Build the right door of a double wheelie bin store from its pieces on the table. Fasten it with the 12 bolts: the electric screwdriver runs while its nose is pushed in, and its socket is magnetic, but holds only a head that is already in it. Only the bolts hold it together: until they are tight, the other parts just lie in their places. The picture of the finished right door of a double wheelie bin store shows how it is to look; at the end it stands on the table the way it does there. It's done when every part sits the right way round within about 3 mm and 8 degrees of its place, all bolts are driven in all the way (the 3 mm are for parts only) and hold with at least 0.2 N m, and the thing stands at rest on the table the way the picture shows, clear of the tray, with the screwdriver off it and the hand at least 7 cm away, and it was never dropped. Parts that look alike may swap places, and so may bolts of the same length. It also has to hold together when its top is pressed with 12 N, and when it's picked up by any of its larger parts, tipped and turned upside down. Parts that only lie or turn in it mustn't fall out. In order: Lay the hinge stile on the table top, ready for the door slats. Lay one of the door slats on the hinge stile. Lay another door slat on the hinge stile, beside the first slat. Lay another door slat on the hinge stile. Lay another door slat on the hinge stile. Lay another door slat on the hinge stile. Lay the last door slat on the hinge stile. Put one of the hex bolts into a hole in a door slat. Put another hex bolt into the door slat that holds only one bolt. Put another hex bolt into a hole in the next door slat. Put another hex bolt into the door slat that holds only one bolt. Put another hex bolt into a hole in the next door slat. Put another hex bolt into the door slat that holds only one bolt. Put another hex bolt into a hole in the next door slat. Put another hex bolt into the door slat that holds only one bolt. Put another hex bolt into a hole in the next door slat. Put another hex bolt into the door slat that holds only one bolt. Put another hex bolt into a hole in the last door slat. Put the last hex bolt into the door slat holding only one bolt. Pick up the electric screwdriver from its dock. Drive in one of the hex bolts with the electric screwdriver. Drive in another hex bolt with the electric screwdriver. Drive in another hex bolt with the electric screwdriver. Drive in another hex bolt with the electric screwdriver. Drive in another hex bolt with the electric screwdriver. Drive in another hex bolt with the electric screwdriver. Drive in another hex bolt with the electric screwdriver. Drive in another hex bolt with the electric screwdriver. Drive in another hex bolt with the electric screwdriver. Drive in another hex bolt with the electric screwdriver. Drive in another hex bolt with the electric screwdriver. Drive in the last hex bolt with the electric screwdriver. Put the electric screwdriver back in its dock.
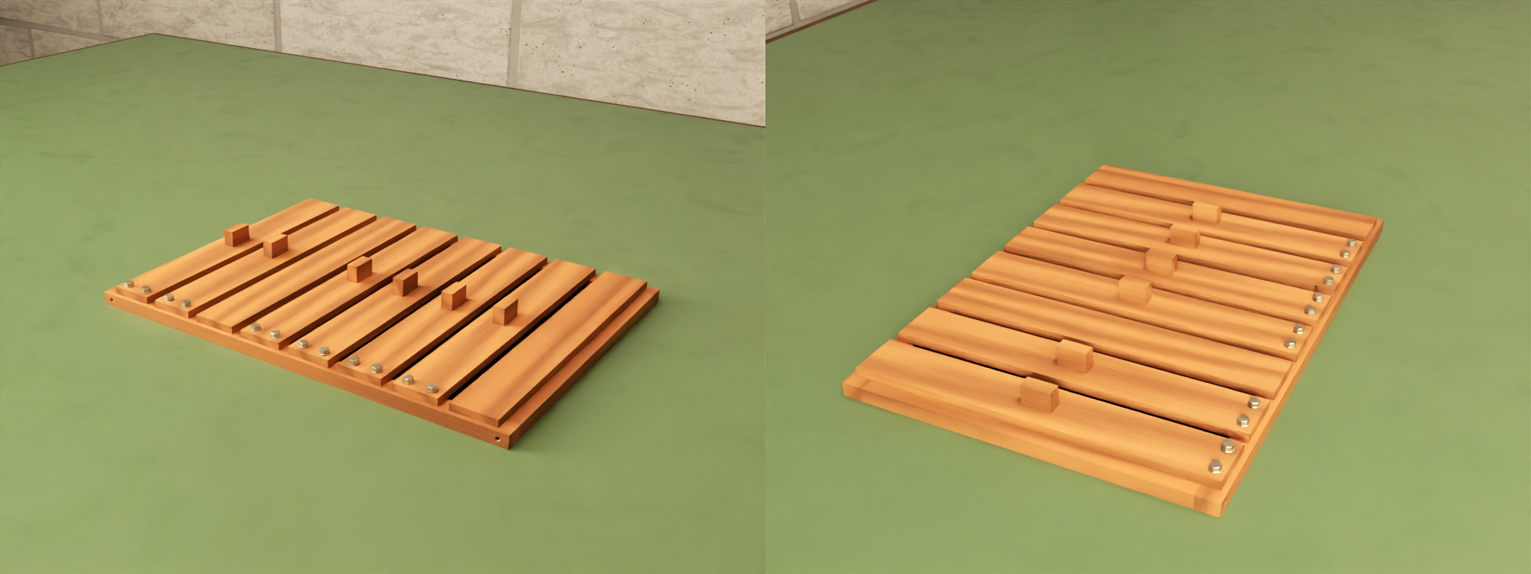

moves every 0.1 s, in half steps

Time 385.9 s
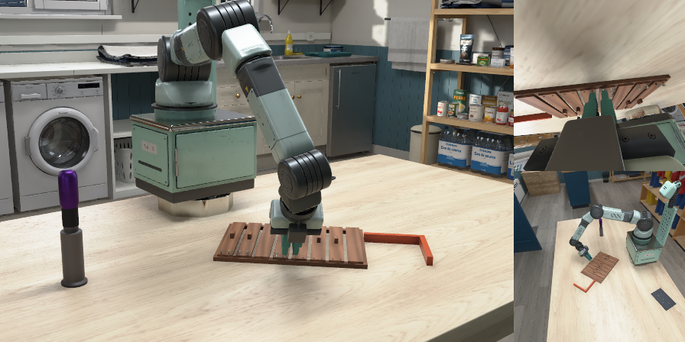C513 R520611543493581558400496494010e488504552

R565480548491496522500
R575486558489496525500
R577492562489494523500e581494549
R574496566487494523500
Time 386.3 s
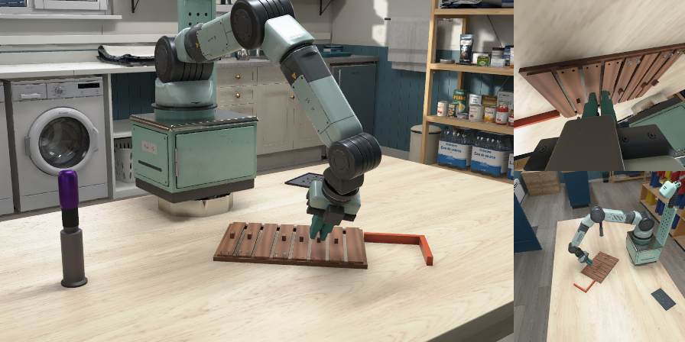C513 R535608555477583551403478491010e506501562

R566502570485496523500
R564502574483496521500
R562502576481496519500
R560500577481496517500
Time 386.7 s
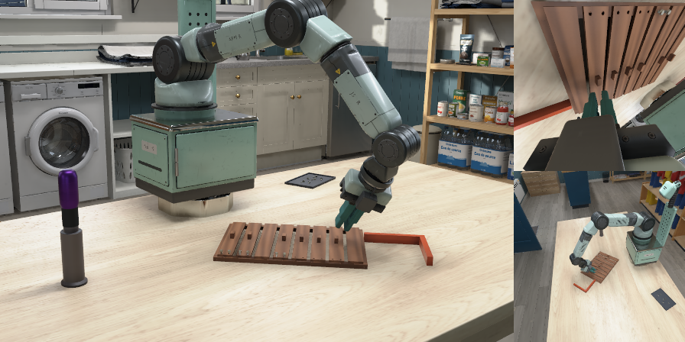C513 R550608571462584539408462492010e523501577

R556502581479494515500
R553504583477494515500
R547504587477496513500
R541502586477496513500
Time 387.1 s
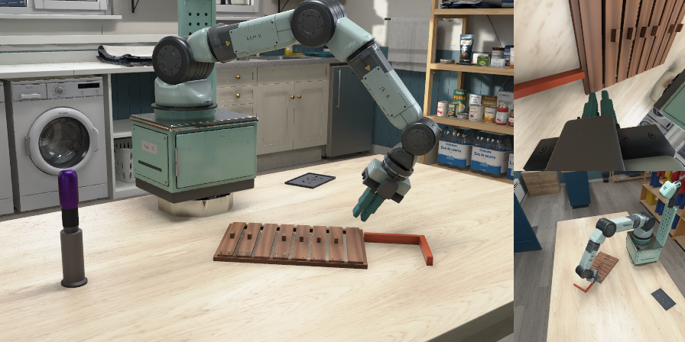C513 R561608589451584523413451496010e536501595

R537500586475496511500
R533498586475496509500
R529496586476496507500
R525496586474494505500e521500583
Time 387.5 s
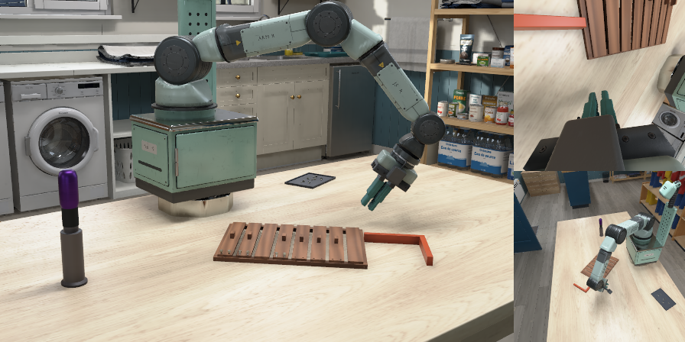C513 R569608609445583506417445504010e543502615

R521494587474494503500
R515494591474496501500
R509496593474496499500
R507496599474494497500
